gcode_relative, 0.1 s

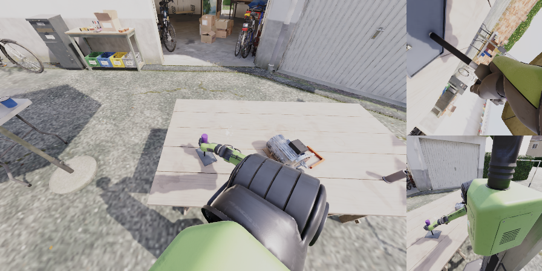R 470 -470 127, 82 -56 -12, 54 82 -17, 0, tips 20 61 119, 15 65 125, 6 40 72, -9 35 66. Base. Head -48 50. Camera 102 -58 813, 43 -48 -77, -74 -67 0

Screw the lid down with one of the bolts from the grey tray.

G91 G1 X6.5 Y-1.0 Z0.1 A0.1 B0.1 C-0.9 S0.0
